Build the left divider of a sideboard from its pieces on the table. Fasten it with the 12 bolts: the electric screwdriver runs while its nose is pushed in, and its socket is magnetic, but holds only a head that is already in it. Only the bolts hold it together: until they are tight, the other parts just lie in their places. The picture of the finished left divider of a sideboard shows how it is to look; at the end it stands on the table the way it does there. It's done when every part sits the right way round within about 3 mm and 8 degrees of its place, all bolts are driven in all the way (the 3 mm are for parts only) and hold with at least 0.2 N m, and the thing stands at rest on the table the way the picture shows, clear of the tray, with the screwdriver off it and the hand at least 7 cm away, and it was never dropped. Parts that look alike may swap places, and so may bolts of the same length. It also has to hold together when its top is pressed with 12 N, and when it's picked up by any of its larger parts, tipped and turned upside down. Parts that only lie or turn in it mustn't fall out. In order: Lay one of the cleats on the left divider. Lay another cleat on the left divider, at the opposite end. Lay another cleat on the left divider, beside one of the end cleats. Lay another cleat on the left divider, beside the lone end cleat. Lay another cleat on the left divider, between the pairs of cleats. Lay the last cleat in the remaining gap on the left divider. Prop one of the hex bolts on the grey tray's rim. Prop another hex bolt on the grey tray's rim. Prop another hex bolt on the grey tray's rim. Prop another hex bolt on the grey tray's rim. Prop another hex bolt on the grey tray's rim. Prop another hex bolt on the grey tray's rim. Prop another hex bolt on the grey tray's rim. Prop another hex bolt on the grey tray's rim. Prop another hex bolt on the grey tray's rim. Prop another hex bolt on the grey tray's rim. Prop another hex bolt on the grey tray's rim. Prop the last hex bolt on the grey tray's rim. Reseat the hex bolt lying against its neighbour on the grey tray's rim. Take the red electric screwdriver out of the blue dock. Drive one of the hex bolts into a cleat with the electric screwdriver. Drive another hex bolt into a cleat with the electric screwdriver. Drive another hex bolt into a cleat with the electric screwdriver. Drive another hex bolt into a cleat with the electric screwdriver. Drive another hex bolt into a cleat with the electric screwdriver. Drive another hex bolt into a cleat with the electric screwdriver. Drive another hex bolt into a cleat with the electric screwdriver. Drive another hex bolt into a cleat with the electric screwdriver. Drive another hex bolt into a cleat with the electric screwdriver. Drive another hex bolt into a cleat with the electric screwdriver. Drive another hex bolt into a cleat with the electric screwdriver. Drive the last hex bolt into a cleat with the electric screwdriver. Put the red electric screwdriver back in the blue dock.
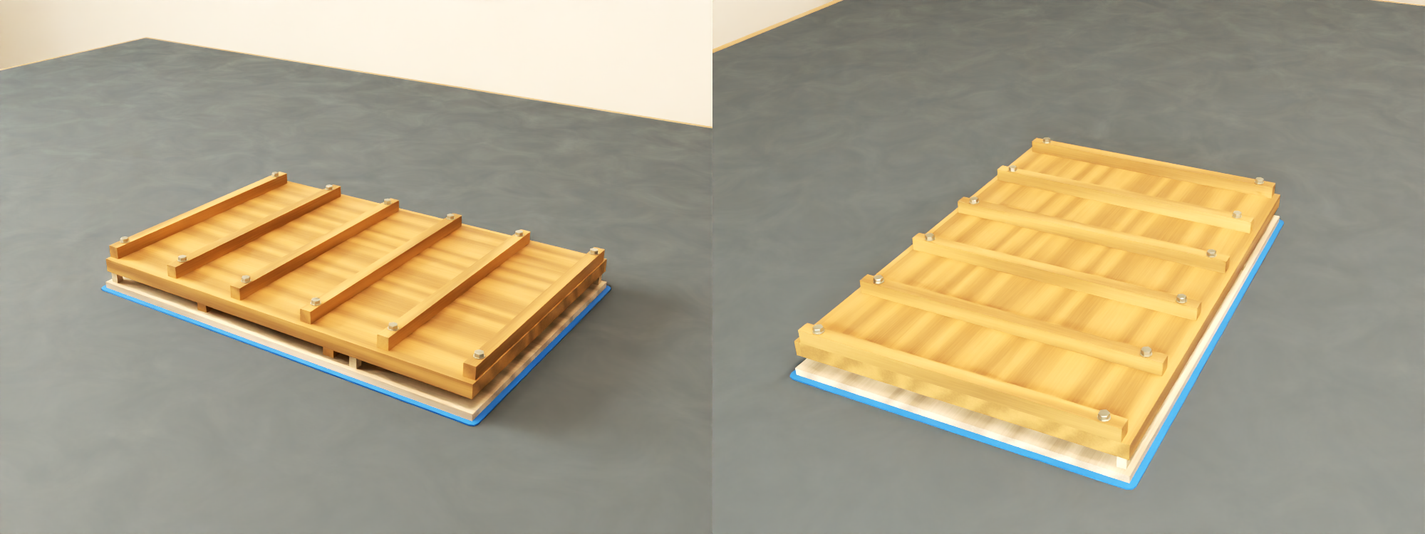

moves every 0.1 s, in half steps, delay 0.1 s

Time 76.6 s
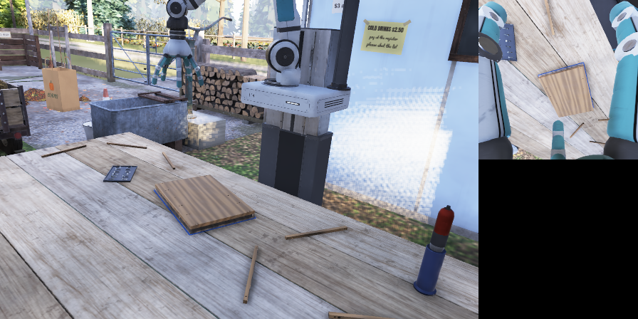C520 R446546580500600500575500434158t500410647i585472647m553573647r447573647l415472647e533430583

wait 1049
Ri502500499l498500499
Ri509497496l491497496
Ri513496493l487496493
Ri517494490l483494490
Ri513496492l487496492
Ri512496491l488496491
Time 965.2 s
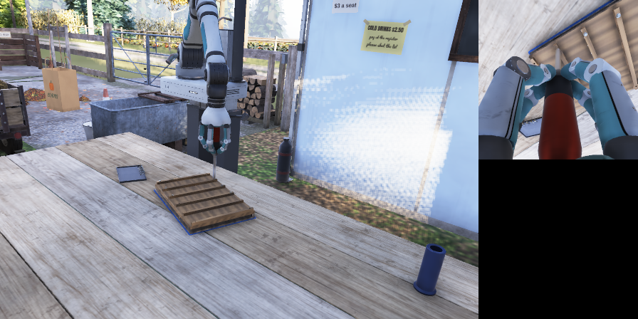C520 R486596532501600500419501441020t500482645i518494645m511515645r490514645l483495646e464469608

Rt502518489
R499510503t502518489i472513478
Rt502518489
R499510504t502518489
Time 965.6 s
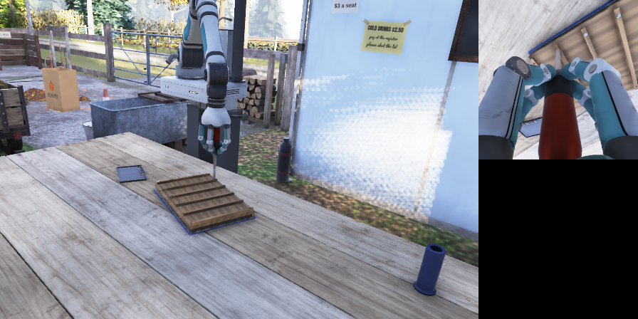C520 R486596532501600500419501441020t500481645i518494645m511515645r490514645l483494646e464469608

Rt502518489i473513478
R498510505t502518489
Rt502518489
Rt502518489
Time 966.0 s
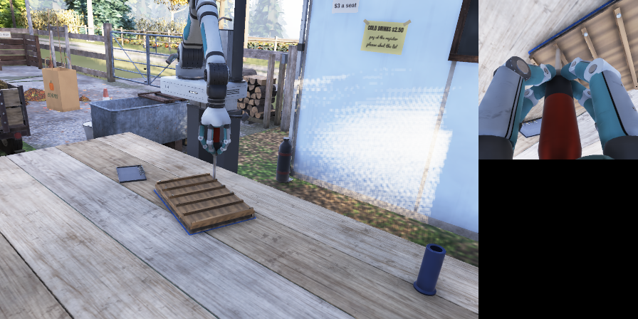C520 R486596532501600500419501441020t500482645i518494645m511515645r490514645l483494646e464469608

Rt502518489
Rt502518489
Rt502518489
Rt502518489
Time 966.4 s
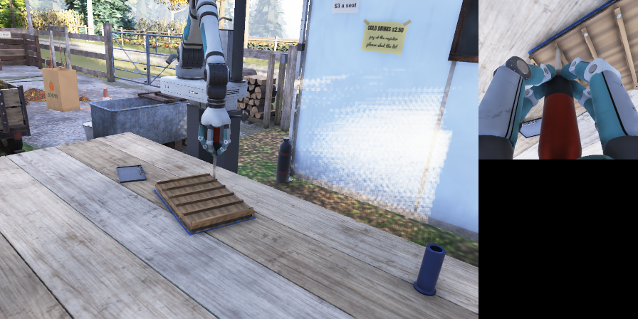C520 R486596532501600500419501441020t500482645i518494645m511515645r490514645l483494646e464469608

Rt502518489
Rt502518489
Rt502518489
Rt502518489i473512479
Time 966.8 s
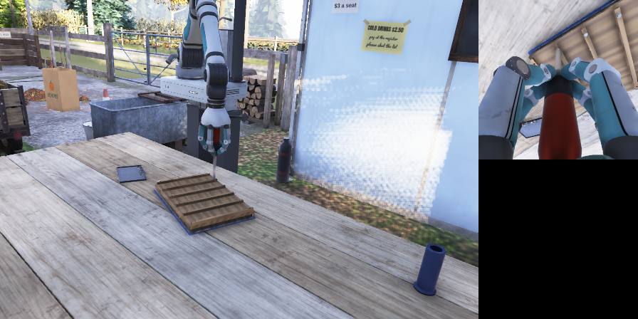C520 R486597532501600500419501441020t500482645i518494645m511515645r490514645l483494646e464469608

Rt502518489
Rt502518489
Rt502518489i473513478
Rt502518489
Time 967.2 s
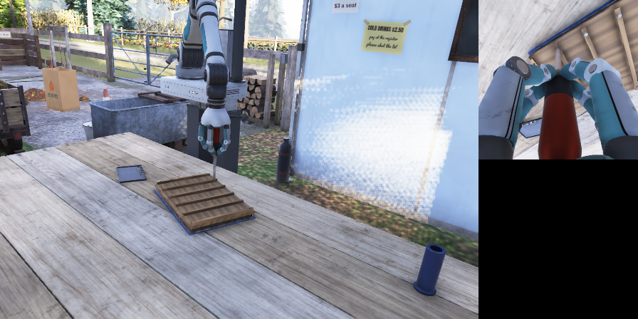C520 R486597532501600500419501441020t500481645i518494645m511515645r490514645l483495646e464469608

Rt502518489i474516479m483482484r514474479l527503483
Rt502517489i475519479m480486485r510472479l527497483
Rt502517489i475518479l527498483
Rt502517489r512474479
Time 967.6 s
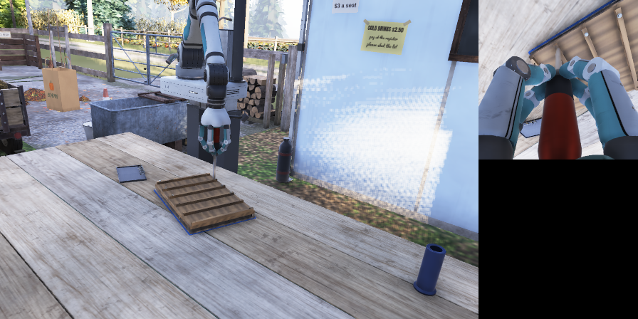C520 R486597532501600500419501441020t500481645i517493645m512513645r492515645l482497646e464469608

Rt502518489i474517478r514474479l528501482
Rt502519489i473517477m483482484r515474478l529503481
Rt502519488i472516476r516473477
Rt502519488l529504480
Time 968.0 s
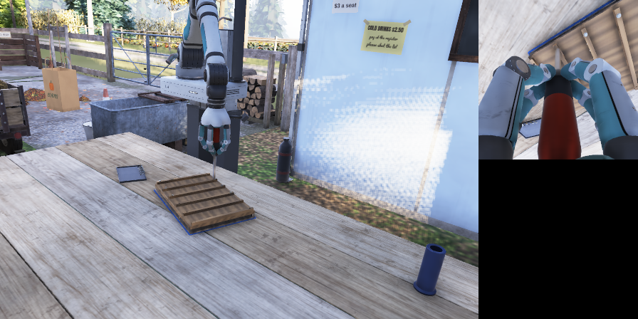C520 R486597532501600500419501441020t500481645i518495645m511514645r490514645l482495646e464469608

Rt502519488r516474477
Rt502519488
Rt502519488
Rt502519488l530503480
R499506504t502520488
R499496503t502520488
R499486503t502520488
R499480504t502519488
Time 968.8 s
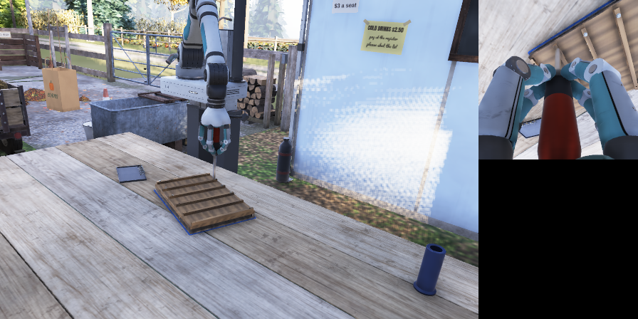C520 R486596532501600500419501441020t500481645i518495645m510514645r490514645l482494646e464469608

R499472504501498502500t502519488
R495458510499478509500t502519488i472515477r516474478l529504481
R491458518499454517500t502519488i472514477r517475478
R486472522501438523500t502519488m485481484
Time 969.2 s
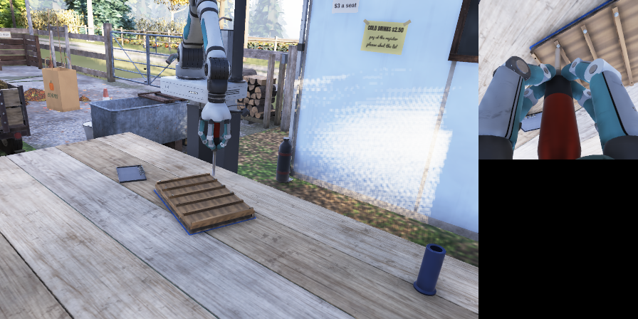C520 R486591533498600500423498436020t500481645i518495645m510515645r489514645l483493646e464466611

R482492523507432527500t502519489l528506481
R479504524513430532500t502519489m486481485
R477508527515430533500t502519488i472513477
R476508529517432532500t502519488
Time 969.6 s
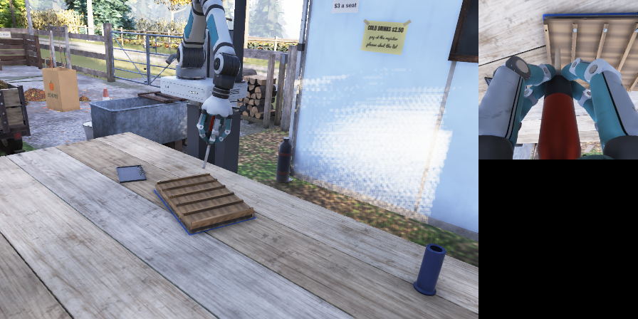C520 R481588537479598499465491407020t500481646i518495645m510515645r489514645l483494646e467464614

R476508529520434533500t502518488i473513478
R479510531524434534500t502518489i472513478r517476479
R481512530527436535500t502518489
R477514533529436535500t502519488r518476478l528506481
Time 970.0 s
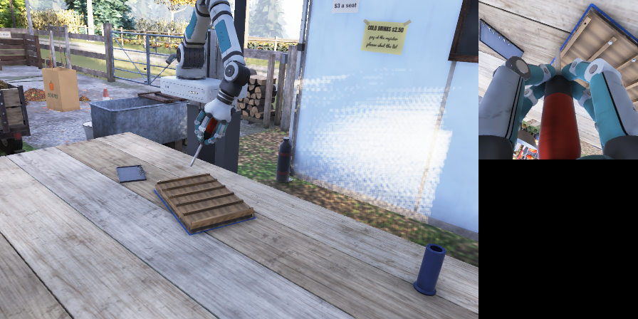C520 R476590542459591497511501401020t500481645i518495645m510515645r489514645l483494646e472465614

R476516534531438536500t502519488
R474518534531440536500t502519488i472512477m486481485
R474520534534442537500t502519488l528506481
R471522538536444538500t502519488
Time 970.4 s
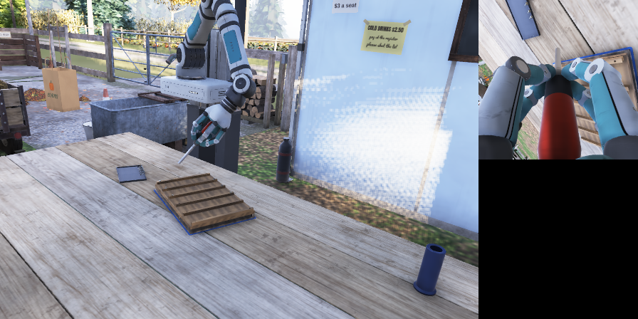C520 R470595550437577490555535424020t500481645i518495645m510515645r489514645l483494646e478468614

R471524538538446538500t502519488l528507481
R468522536541448539500t502519488
R466522537541448539500t502519488
R461524541543450540500t502519489
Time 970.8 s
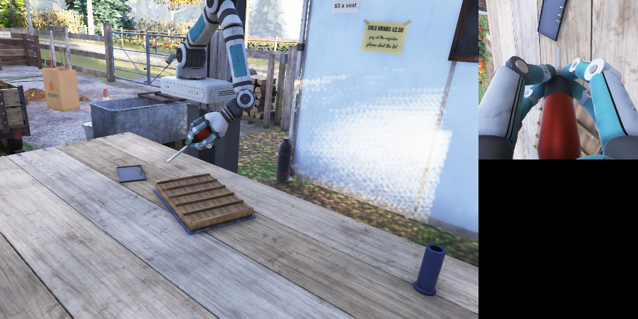C520 R464599556424563481564566460020t500481645i518495645m510515645r489514645l483494646e484473613

R455526543546452541500t502519489i471511478
R457538536543460538500t502519489
R464552529538468531500t502518488m486481485
R477558520529478522500t502518489i473511479m487481486r517476479l527506482
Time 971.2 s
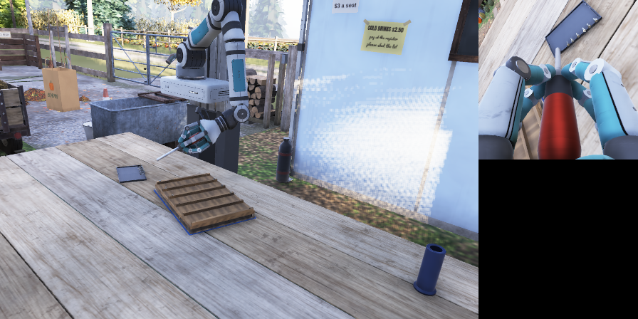C520 R453606565416544468542590513020t500481646i518495646m510515645r490514645l483494646e489481609

R492550513518486515500t502518489m487482486
R500530506509492508500t502518489i472511479
Rt502518489
R499498503t502518489
